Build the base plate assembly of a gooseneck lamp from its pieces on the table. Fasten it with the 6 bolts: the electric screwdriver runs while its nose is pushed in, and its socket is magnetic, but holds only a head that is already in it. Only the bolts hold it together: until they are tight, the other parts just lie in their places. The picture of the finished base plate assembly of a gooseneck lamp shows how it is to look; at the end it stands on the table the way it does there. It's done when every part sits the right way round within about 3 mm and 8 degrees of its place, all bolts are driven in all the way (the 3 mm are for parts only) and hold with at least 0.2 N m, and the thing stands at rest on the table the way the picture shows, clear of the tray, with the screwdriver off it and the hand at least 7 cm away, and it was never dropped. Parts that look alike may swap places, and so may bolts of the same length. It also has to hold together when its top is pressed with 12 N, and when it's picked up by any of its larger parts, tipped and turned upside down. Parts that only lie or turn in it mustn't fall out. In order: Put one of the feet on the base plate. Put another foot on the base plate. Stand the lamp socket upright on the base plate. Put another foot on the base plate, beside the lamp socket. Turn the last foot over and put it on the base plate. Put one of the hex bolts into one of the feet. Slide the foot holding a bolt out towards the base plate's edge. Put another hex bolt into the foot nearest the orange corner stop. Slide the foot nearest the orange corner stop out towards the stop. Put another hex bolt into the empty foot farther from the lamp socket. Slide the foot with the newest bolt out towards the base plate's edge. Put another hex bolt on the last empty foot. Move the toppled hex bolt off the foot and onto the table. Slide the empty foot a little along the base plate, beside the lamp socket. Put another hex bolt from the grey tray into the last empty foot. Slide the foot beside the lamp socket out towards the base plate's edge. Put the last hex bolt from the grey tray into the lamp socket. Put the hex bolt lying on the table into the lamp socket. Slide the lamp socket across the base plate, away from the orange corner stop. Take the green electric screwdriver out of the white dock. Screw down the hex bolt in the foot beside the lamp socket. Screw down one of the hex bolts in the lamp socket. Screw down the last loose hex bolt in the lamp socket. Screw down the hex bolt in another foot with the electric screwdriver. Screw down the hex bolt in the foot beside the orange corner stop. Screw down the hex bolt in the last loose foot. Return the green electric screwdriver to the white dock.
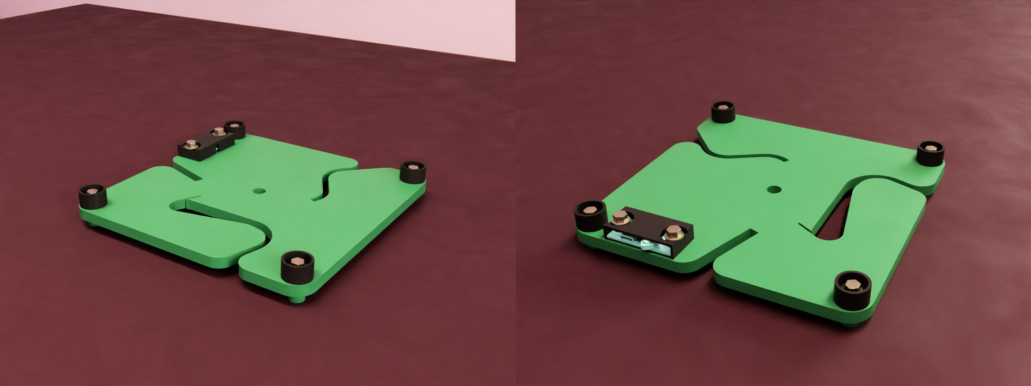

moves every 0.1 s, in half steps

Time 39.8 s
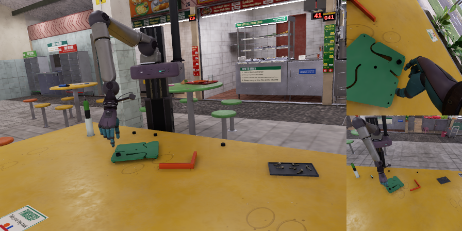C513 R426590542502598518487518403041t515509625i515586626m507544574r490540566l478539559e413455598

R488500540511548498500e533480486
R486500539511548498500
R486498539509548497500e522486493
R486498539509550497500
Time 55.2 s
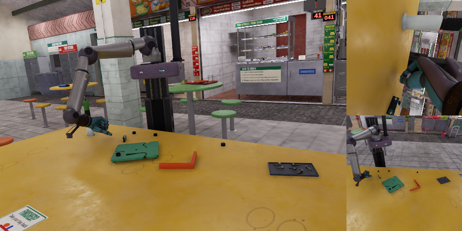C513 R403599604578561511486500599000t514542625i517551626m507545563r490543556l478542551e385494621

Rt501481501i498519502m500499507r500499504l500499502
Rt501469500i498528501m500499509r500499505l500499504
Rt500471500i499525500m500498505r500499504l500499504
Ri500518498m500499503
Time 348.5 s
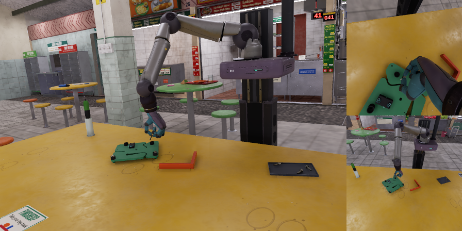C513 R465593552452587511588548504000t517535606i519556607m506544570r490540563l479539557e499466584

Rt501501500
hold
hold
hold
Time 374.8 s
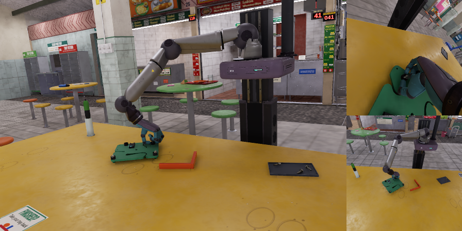C513 R466604556500600500600500504010t518529607i518564608m506544574r490540566l478539560e496496586

Rt500501500i500495500
Rt500502500i501495500
Rt500499499i500499499l500500499
Rm500500498r500500498l501500498
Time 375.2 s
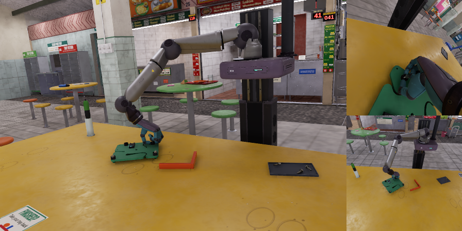C513 R466604556500600500600500504009t517529607i518561608m506544574r490540566l478539559e496496586

Rt500500499
Rt500503499i500497499m500500497r500500497l500500498
hold
hold
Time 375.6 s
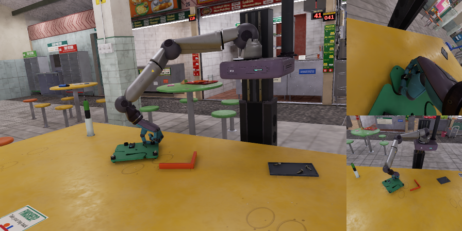C513 R466604556500600500600500504007t517530606i518561608m507544571r490540563l479539557e496496586

R504498505t500501500l500500499
R507496512
R511496522
R518496534
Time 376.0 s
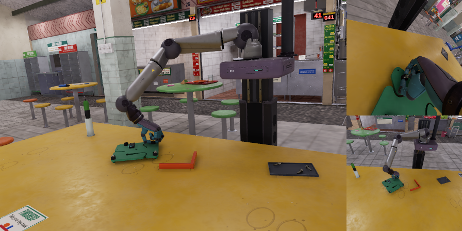C513 R467603558500600500600500504007t518530607i518561608m507544571r490540563l479539556e496495587

R519496537
R516498533
R512500525
R508502517
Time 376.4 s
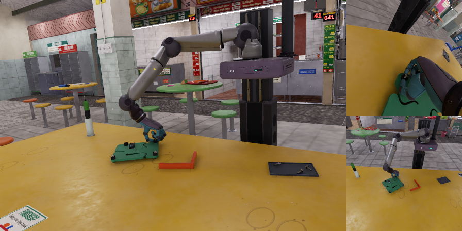C513 R469603562500600499600500504007t518530607i518561608m507544571r490540563l479539556e497493592

R505500513
hold
Ri500499500
Rt500500499i500500501
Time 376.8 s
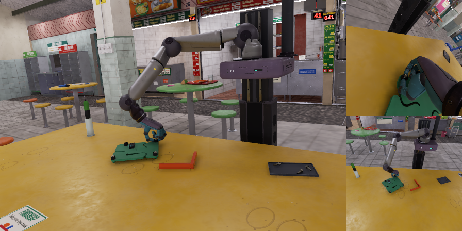C513 R469604564500600500600500504007t518530607i518561608m507544571r490540563l479539556e497493593

Rt500498500i500502500
Rt500495500i500504499
Rt499493500i499508499m500500501r500500501l500500501
Rt499496500m500500502r500500502l500500502
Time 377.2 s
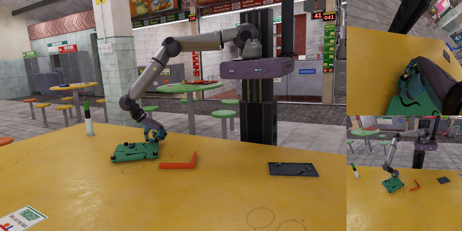C513 R469604564500600500600500504016t517525606i517567607m507544571r490540563l479539557e497493593

Rm500500503r500500503l500500502
Rl500500502
hold
R501494498m500500501
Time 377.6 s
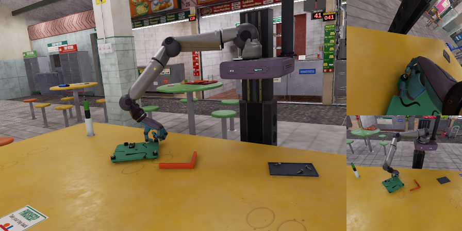C513 R469604564500600500600500504018t517524606i517569607m507544574r490540566l479539559e497493593

R501492498
hold
hold
hold
hold
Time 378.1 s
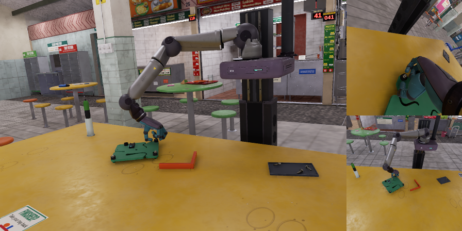C513 R469603563500600500600500504018t517524606i517569607m506544574r490540566l479539559e497493593

hold
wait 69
R504490501
R504478501
R503462502
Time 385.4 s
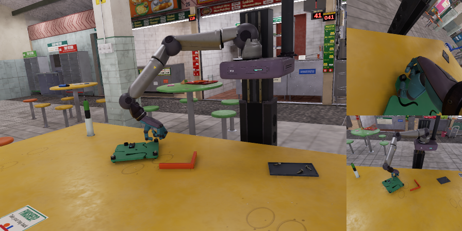C513 R469601564500600500600500504018t517524606i517569607m506544574r490540566l479539559e497492593

R499448504
R499448504
R501452503
R503466502
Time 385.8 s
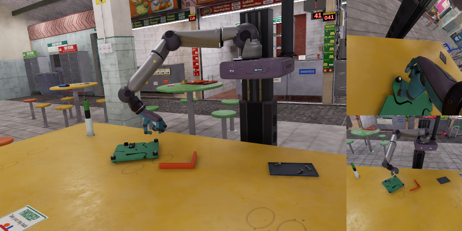C513 R469593564500600500600501504018t517524606i517569607m506544574r490540566l479539559e498486595

hold
R503492499
hold
hold
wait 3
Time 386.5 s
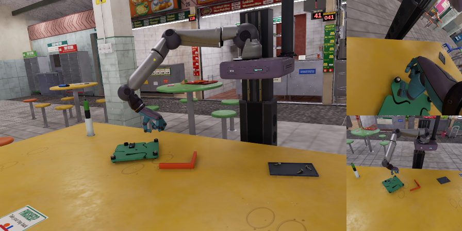C513 R469592564500600500600500504018t517524606i517569607m506544574r490540566l479539559e498484596

hold
B500497500
B500489499
B500476498
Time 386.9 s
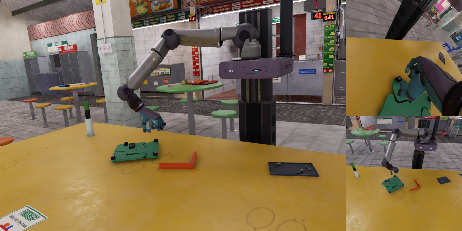C513 R467592566499600500600501504018t517524606i517569607m506544574r490540566l479539559e496484597

B499463497
B499452496
B499445495
B500441495
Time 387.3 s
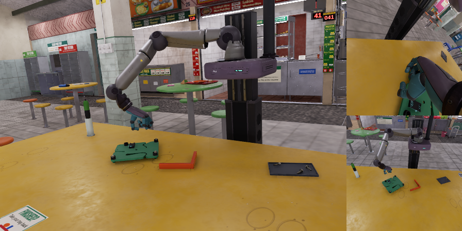C513 R449592580500600500600500503018t517524606i517569607m506544574r490540566l479539559e481484609

B500440495
B499443495
B499450496
B499459497
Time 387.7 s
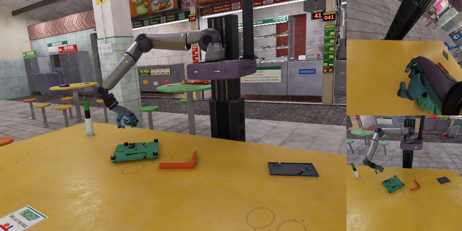C513 R430592596500600499600500501018t517524606i517569607m506544574r490540566l479539559e462484625

B500470497
B500483498
hold
hold
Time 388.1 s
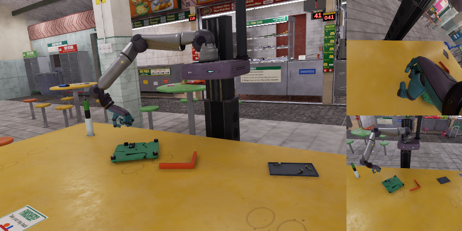C513 R425592600500600500600500501018t517524606i517569607m506544574r490540566l479539559e455484631

hold
hold
hold
hold
